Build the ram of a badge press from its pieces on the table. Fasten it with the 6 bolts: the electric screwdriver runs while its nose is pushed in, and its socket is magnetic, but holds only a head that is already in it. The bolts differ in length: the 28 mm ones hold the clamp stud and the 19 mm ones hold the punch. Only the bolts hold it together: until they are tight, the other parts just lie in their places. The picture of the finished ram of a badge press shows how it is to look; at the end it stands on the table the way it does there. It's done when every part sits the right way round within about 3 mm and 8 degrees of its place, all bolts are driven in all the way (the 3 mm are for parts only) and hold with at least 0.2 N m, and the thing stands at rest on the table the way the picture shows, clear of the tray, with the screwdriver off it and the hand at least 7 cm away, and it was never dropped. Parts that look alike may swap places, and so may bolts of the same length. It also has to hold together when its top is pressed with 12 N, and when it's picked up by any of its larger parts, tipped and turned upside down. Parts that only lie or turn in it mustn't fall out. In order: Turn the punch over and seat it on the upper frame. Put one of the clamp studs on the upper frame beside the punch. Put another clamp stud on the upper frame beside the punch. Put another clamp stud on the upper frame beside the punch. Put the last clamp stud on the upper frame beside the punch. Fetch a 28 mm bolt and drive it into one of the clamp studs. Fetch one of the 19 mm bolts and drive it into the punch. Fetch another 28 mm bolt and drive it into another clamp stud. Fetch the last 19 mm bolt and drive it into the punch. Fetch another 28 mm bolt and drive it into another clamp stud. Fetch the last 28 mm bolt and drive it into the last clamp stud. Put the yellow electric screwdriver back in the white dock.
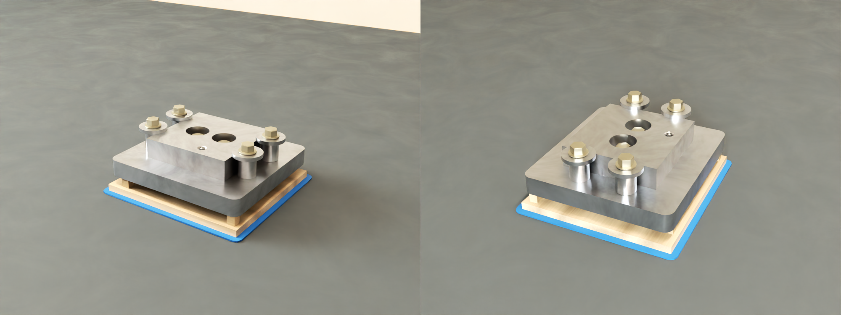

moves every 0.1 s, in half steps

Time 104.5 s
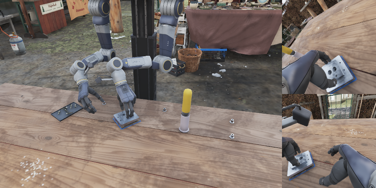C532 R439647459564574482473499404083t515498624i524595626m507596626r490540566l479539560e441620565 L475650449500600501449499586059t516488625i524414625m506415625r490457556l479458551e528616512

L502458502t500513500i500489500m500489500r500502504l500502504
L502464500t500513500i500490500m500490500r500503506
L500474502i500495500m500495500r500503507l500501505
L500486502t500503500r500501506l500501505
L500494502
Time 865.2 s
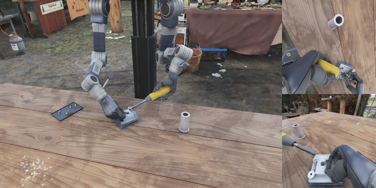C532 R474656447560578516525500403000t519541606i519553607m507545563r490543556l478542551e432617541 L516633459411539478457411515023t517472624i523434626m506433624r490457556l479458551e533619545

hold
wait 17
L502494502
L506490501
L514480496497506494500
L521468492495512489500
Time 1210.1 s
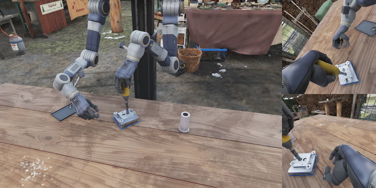C532 R444648441565575516525500403011t517528606i518565608m506544574r490540566l479539559e419611533 L478618449506600501571495570027t517476625i524433625m506434625r489457556l478458551e537615507

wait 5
L502498502
L500502502
L500504502t502470490
L500506502
L502504502
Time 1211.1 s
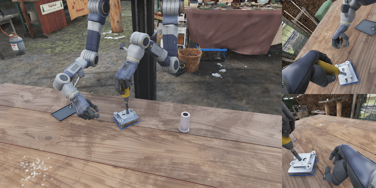C532 R444648441565575516525500403011t517528606i518565608m506544574r490540566l479539559e419611533 L478620449506600501571495570027t517476625i524433625m506434625r489457556l478458551e537615508

L502502502
hold
L500498502
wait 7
Lt501470490
hold
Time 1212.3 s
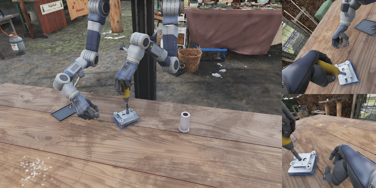C532 R444648441565575516525500403011t517528606i518565608m506544574r490540566l479539559e419611533 L478620449506600501571495570027t517476625i524433625m506434625r489457556l478458551e537616508

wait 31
Lt502470490
hold
hold
hold
hold
hold
hold
hold
hold
hold
hold
hold
hold
hold
hold
L500502502
L500506502
hold
L502506502
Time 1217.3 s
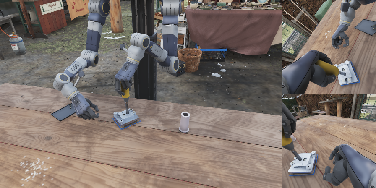C532 R444648441565575516525500403011t517528606i518565608m506544574r490540566l479539559e419611533 L478621449506600501571495570027t516476625i524433625m506434625r489457556l478458551e537616508

hold
L502506502
hold
hold
hold
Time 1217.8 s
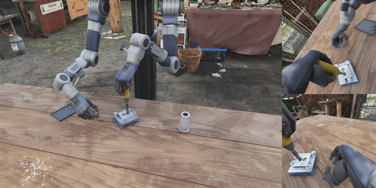C532 R444648441565575516525500403011t517528606i518565608m506544574r490540566l479539559e419611533 L478621449506600501571495570027t517476625i524433625m506434625r489457556l478458551e537616509

hold
hold
hold
hold
L500506502
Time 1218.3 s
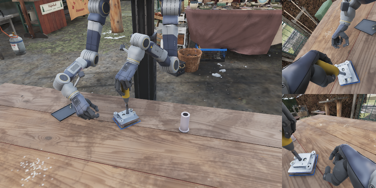C532 R444648441565575516525500403011t517528606i518565608m506544574r490540566l479539559e419611533 L478621449506600501571495570027t517476625i524433625m506434625r489457556l478458551e537616509

hold
hold
hold
R500496502 L502506502
R500492502
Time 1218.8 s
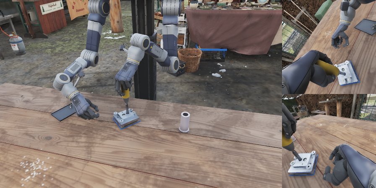C532 R444647441565575516525500403011t517528606i518565608m506544574r490540566l479539559e419611533 L478621449506600501571495570027t517476625i524433625m506434625r489457556l478458551e537616509

R493488507498500502500t500497500i500503500
R482482516499500506500
R469478528497500512500t499494500i499506500 L500506502
R456478539496500519500
R443484549495498525500t499495500i499505500
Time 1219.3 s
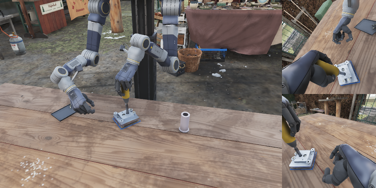C532 R438644445559579515525500403018t517524606i517570608m506544574r490540566l479539559e419613538 L478622449505600501571495570027t517476625i524433625m506434625r489457556l478458551e537616509

R432494552493498529500t500497500 L502506504
R428504555493500529500
R428510557493500529500 L502506502
R430512556493500529500 L502508502
R430512554493498529500
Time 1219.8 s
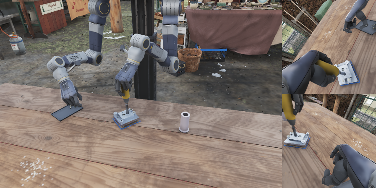C532 R418644460537593509524500403024t517520606i516574608m506544574r490540566l479539559e422617549 L478622449505600501571495570027t517476625i524433625m506434625r489457556l478458551e537616509

R428514553493498529500
R426520553493500527500
R430526552495500527500
R437530546495500525500 L500508502
R448532538495500523500
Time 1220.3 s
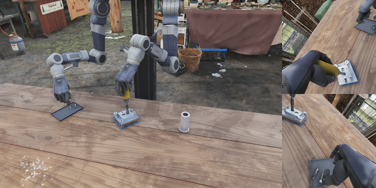C532 R396651474510600502525499403024t517520606i516574608m506544574r490540566l479539559e427619556 L478622449505600501571495570027t517476625i524433625m506434625r489457556l478458551e537616509

R459530531496500519500
R472522521497500512500
R487516512
R497510506500500502500 L502508502
hold
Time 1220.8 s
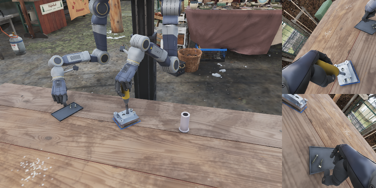C532 R389657479500600500525500403024t517520606i516574608m506544574r490540566l479539559e431619559 L477622449506600501571495570027t517476625i524433625m506434625r489457556l478458551e537616509

hold
R502498500
hold
Lt493470490m500509496
L499508506t491470489
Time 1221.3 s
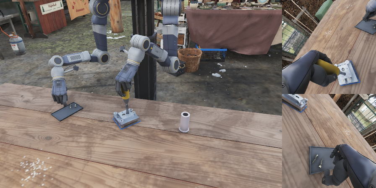C532 R389657479500600500525500403024t517520606i516574608m506544574r490540566l479539559e431619559 L478623449506600501571496571027t522476624i523432625m506435625r489457556l478458551e537616510

Lt495470490
hold
Lt501470490m500512495
hold
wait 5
L502508502
